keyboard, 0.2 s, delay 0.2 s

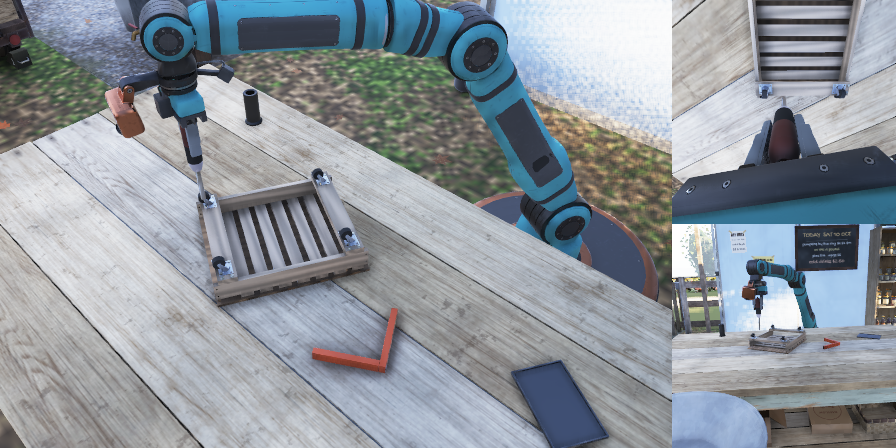R -280 635 911, 0 100 -1, 51 -1 -86, 30. Base. Camera 889, -1 68 73, 100 1 0

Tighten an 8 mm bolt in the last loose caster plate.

> a2 f11 w4 x30
